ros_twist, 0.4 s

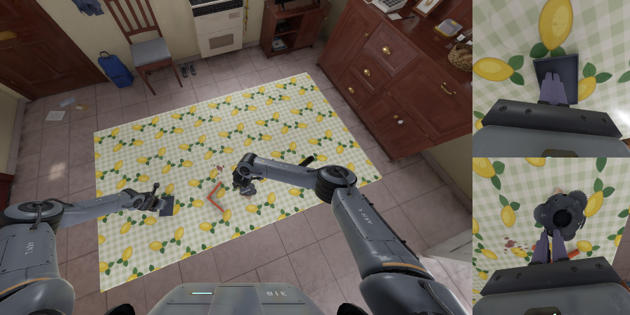R 382 -28 130, 3 0 -100, -92 -38 -3, 11. L 301 428 16, 5 -2 -100, -27 -96 0, 2. Base. Head 0 69. Camera 216 0 983, 36 0 -93, 0 -100 0

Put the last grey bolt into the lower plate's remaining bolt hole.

right_twist: {linear: {x: 0.001, y: -0.002, z: 0.033}, angular: {x: 0.00, y: 0.00, z: 0.00}}
right_gripper: {position: 0.011}
left_twist: {linear: {x: 0.001, y: -0.004, z: 0.030}, angular: {x: 0.00, y: 0.00, z: 0.01}}
left_gripper: {position: 0.000}
cmd_vel: {linear: {x: 0.000, y: 0.000}, angular: {z: 0.000}}
head: {pan: 0.00, tilt: 0.00}
